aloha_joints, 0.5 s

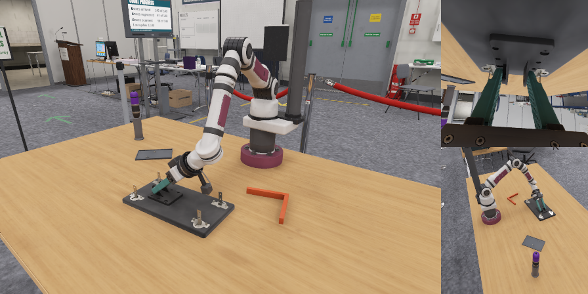R joints -11 56 94 -81 67 126, 441 -96 802, 8 -75 -66, 99 11 0, 37. Camera 907 503 1232, -73 -57 -38, -62 79 0
[-0.200, 0.982, 1.646, -1.419, 1.168, 2.204, 0.46]

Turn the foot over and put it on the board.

[-0.199, 0.983, 1.648, -1.421, 1.162, 2.213, 0.00]
